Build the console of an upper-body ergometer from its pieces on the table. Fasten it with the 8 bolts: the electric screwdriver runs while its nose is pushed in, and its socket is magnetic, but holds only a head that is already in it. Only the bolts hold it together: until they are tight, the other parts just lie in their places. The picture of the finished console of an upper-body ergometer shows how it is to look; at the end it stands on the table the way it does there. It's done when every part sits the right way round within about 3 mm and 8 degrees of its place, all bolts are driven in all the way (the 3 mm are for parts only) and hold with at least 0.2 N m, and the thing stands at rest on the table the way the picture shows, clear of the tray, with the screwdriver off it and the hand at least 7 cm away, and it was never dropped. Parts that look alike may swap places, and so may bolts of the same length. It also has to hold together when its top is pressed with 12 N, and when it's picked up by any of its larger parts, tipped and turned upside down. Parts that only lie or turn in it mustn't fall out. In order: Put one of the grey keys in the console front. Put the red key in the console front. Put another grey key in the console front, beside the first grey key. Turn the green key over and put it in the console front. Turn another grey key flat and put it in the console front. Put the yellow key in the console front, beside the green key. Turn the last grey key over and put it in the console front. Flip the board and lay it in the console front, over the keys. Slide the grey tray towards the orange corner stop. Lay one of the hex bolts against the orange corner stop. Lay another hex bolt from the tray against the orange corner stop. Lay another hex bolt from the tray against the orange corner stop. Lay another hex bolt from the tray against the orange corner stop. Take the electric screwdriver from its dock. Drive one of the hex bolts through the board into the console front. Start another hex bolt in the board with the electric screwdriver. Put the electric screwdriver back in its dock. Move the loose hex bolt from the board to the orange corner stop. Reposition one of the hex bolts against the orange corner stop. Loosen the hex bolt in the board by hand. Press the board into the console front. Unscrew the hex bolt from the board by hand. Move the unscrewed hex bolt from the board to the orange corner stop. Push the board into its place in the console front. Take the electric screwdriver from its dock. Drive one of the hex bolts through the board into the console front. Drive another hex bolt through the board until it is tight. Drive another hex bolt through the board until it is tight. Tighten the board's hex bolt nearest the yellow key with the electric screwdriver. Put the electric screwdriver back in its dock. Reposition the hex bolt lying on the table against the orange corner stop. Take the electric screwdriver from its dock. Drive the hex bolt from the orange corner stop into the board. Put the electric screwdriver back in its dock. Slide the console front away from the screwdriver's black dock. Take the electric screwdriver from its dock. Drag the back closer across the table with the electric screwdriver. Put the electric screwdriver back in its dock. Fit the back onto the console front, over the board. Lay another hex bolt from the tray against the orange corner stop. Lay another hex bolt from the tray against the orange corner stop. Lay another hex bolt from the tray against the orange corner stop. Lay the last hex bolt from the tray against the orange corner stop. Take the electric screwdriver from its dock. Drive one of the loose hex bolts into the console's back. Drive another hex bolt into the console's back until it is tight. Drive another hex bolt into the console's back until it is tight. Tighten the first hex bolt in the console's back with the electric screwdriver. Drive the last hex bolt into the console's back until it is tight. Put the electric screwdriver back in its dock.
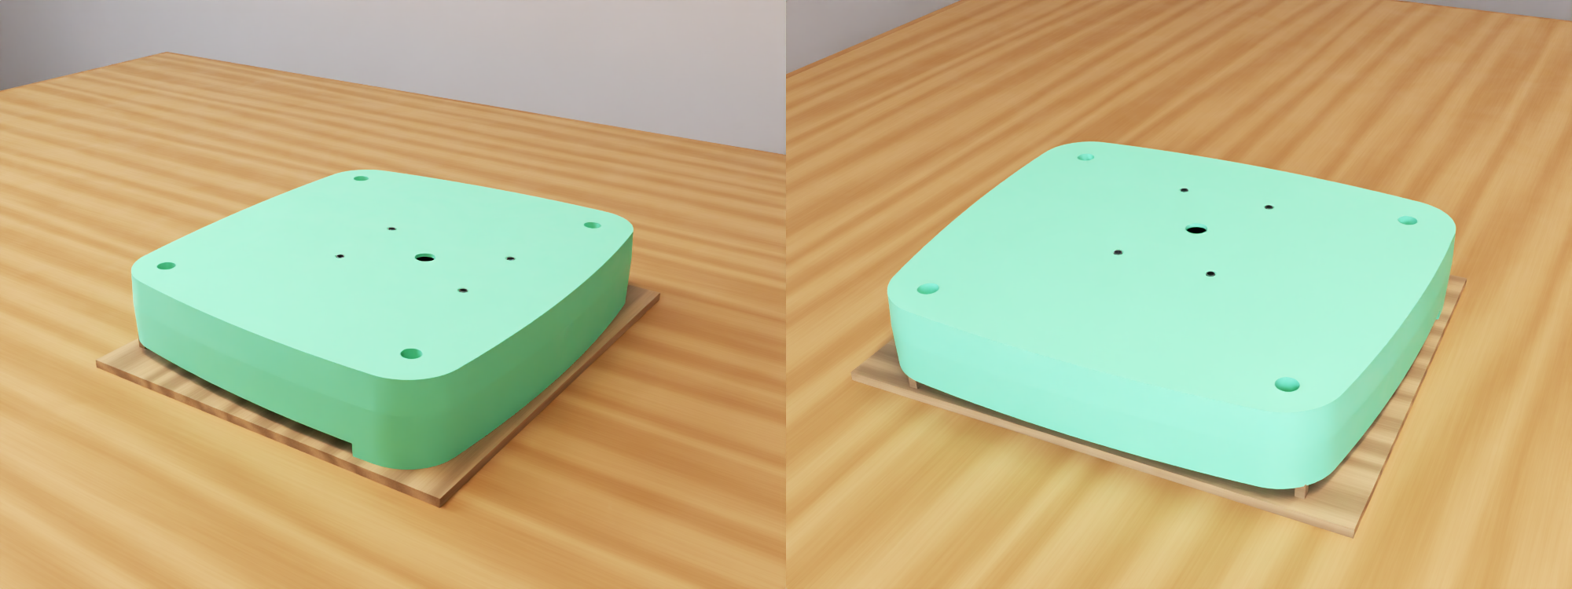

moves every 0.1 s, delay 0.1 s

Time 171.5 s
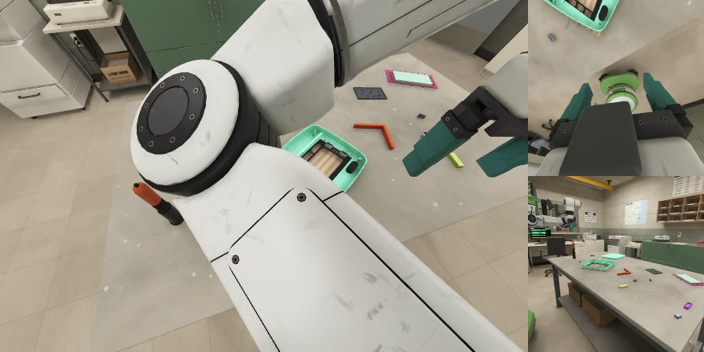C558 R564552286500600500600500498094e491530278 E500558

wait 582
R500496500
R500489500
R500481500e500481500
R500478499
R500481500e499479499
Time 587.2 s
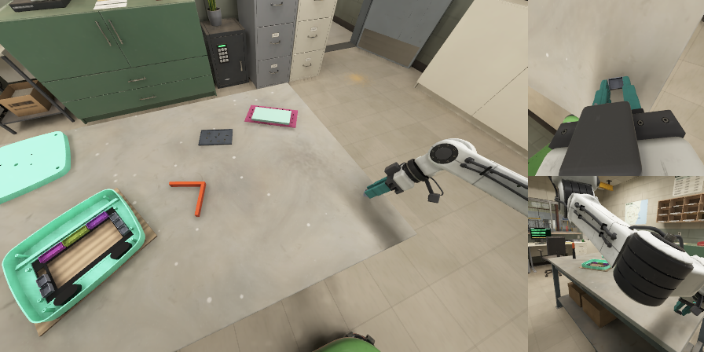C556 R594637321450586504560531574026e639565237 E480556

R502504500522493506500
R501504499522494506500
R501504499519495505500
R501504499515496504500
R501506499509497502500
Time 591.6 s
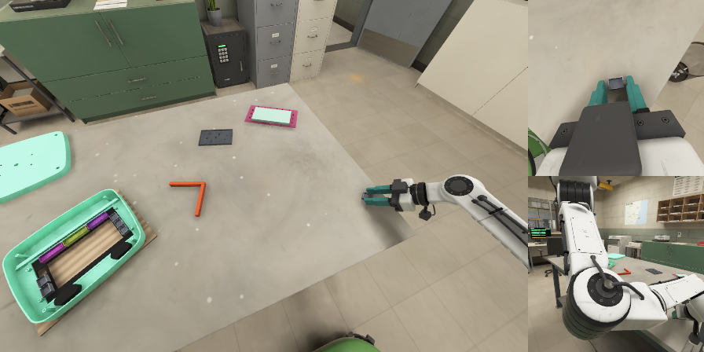C556 R595642321437571533546500589037e633579218 E480556

R506481497502495496500
R503486498505489490500
R500493500507483485500
R498497501508480482500
R498498501508479482500
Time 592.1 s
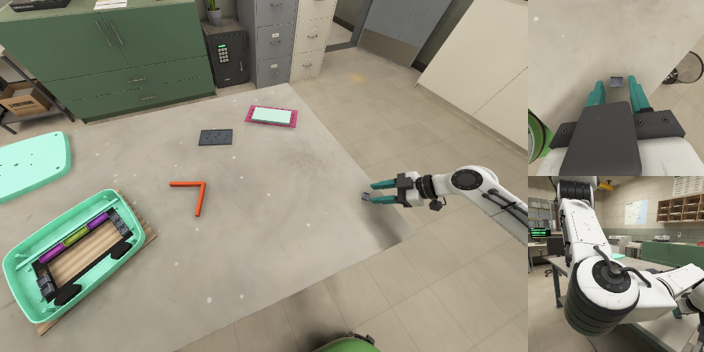C556 R596637320446580526524484596044e637572221 E480556

R498499501507479483500
R499499501506479483500e508482518
R498498501506478484500
R498497501505477484500
R499497501503477485500
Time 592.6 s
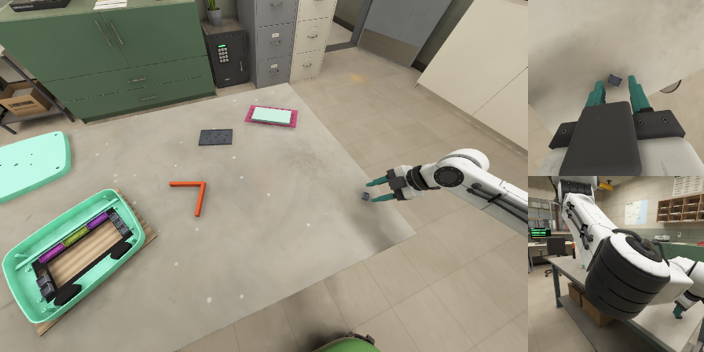C556 R595636321461590519484473595044e640565228 E480556

R499497501502477485500
R498497502502476486500
R498497501501476486500
R498498501499476487500
R499497501498475487500
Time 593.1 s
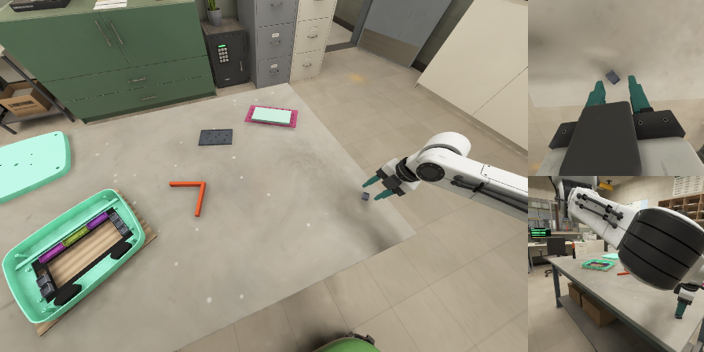C556 R594635321482598507436483575044e642554243 E480556

R500497501498475487500
R499497501498477489500
R499497501498482491500
R500498501499488494500
hold
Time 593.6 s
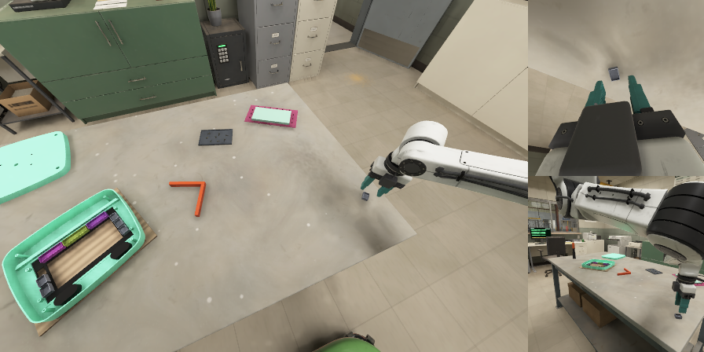C556 R594633322498600501412498548044e640547253 E480556

hold
hold
R500500500500500500500
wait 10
R500500500500500500486
R500507499500501500500
R501515498e498506501
R501519498500501500500
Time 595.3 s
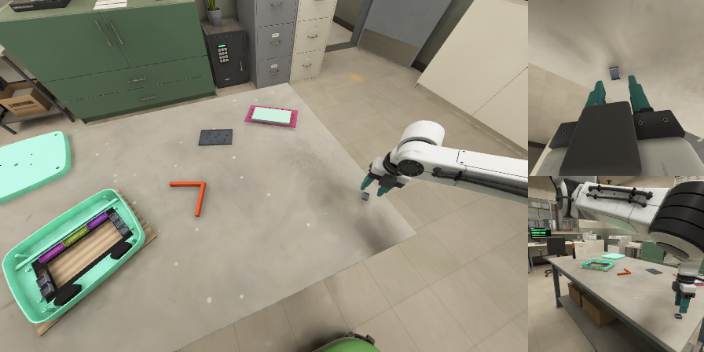C556 R594635322500600501412499547043e639548255 E480556

R501517498500501500500
R500515499
R499512500
R499507500
hold
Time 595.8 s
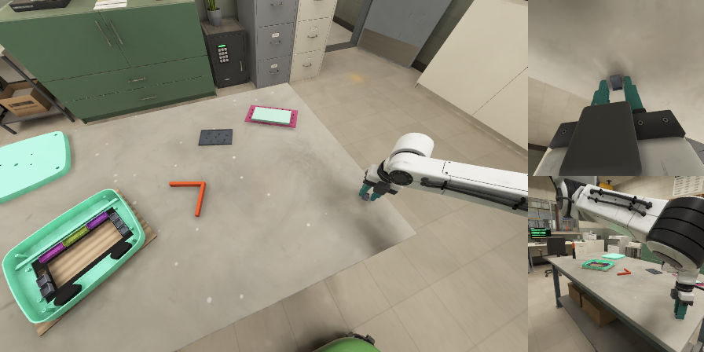C556 R594643321499600500412499548030e638552255 E480556

hold
hold
hold
R500500500500500500479
hold
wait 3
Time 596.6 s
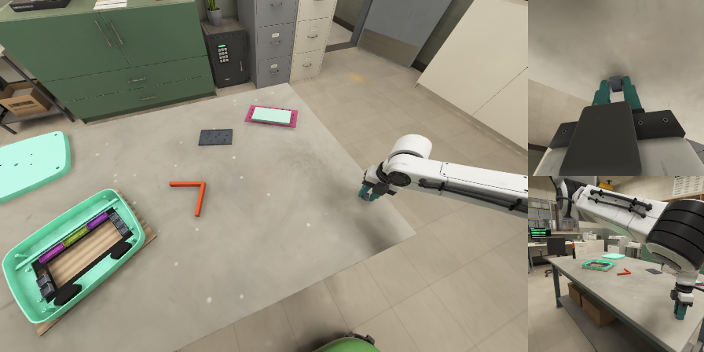C556 R594644321499600501412499547019e638552255 E480556

hold
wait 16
R500497500
R500486500
R496475500500502500500
R485470499500506499500
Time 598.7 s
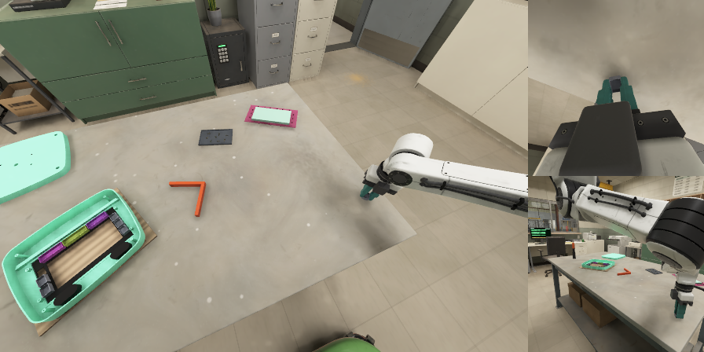C556 R594640321500600501412499548019e639549255 E480556

R471472498500511499500
R459479497500515499500
R452487495500517499500
R449491494501518499500
R449491495501519499500
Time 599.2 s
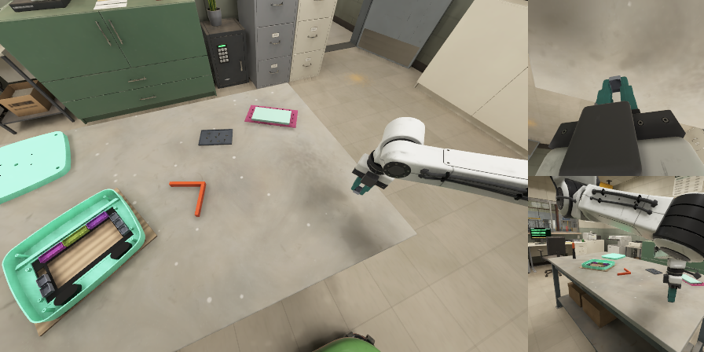C556 R576629320502600501426501567019e634551263 E480556

R449493495501519499500
R448495495501519499500
R448496495501519499500
R448497495501519499500
R448499495501519499500
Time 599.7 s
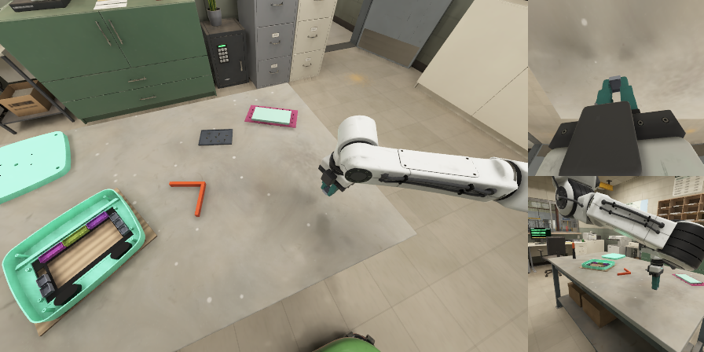C556 R549626318504600502453500588019e620561277 E480556

R448500495501519499500e459516527
R448500495502519499500
R448500496502519499500
R448500495502519499500
R448499496502519499500e453502524
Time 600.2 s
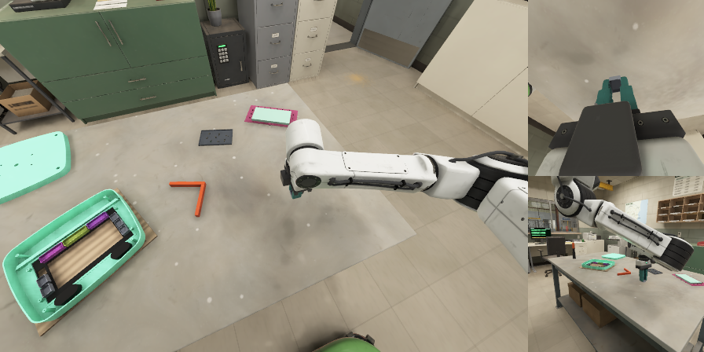C556 R522626316507600502485499599019e597570290 E480556

R447500496502518500500e452494525
R447501497502518500500
R448501496503519500500
R449500495503519499500e449497513
R450499494503519499500e449488514
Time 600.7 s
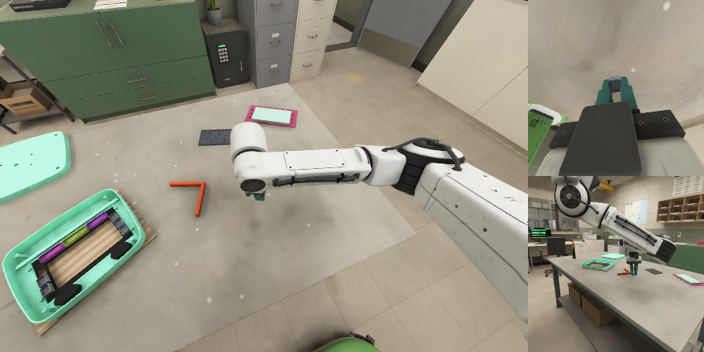C556 R497626315509600503515496599019e576570298 E480556

R450498495503519500500
R449499494502519500500
R449500494502518500500e447500497
R450499494503518500500
R454498495503517500500
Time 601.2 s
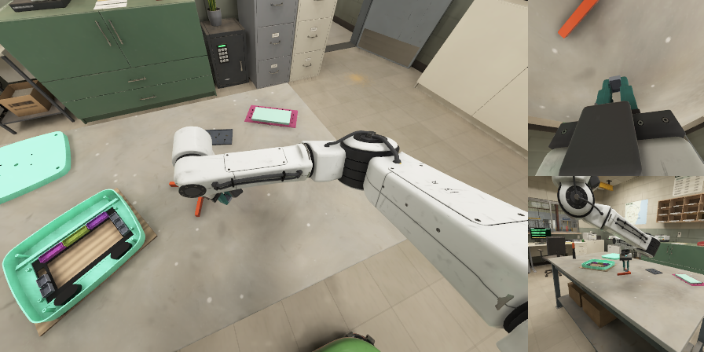C556 R468626312513599503550491586019e543567301 E480556

R463498497502513500500
R475498498501509500500
R488499499501505500500
R496499500
hold
